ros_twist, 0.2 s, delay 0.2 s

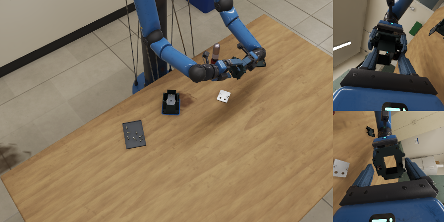R 525 -21 234, 16 92 -36, 24 32 92, 87. L 528 9 217, 17 -94 29, -25 -33 -91, 57. Base. Camera 1140 -924 1359, -45 37 -81, 63 77 -1

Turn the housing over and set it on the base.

right_twist: {linear: {x: -0.003, y: 0.003, z: 0.003}, angular: {x: 0.00, y: 0.00, z: 0.00}}
right_gripper: {position: 0.047}
left_twist: {linear: {x: 0.000, y: 0.000, z: 0.000}, angular: {x: 0.00, y: 0.00, z: 0.00}}
left_gripper: {position: 0.047}
cmd_vel: {linear: {x: 0.000, y: 0.000}, angular: {z: 0.00}}
